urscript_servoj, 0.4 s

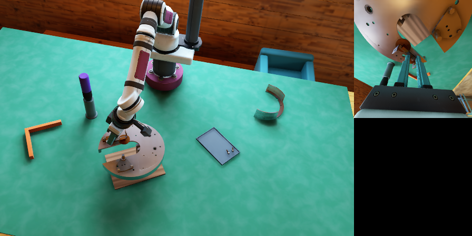R joints 1 45 77 -43 77 94, 461 -85 128, -10 -32 -94, 96 -28 -1, 16. Camera 1067 175 1042, -63 -6 -77, -18 98 7
servoj([0.0140, 0.7846, 1.3492, -0.7452, 1.3413, 1.6361])
rq_move(203)

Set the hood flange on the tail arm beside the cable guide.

servoj([-0.0052, 0.7533, 1.3029, -0.7663, 1.4391, 1.5886])
